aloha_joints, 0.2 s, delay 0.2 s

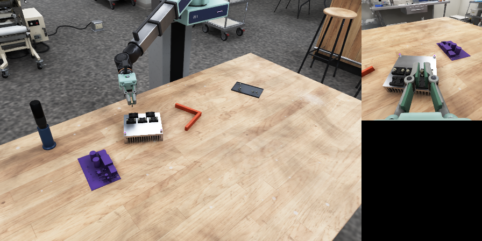R joints 68 71 144 144 89 -43 78, 522 -736 112, 89 -38 -26, -39 -92 0, 8. Torso joints 685. Base. Camera 1339 -1187 723, -59 52 -61, 64 77 4
[1.182, 1.236, 0.144, 0.144, 1.554, -0.754, 1.358, 0.09, 0.685, 0.000, 0.000, 0.000]

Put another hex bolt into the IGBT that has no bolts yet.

[1.187, 1.197, 0.151, 0.151, 1.639, -0.739, 1.272, 0.00, 0.685, 0.000, 0.000, 0.000]
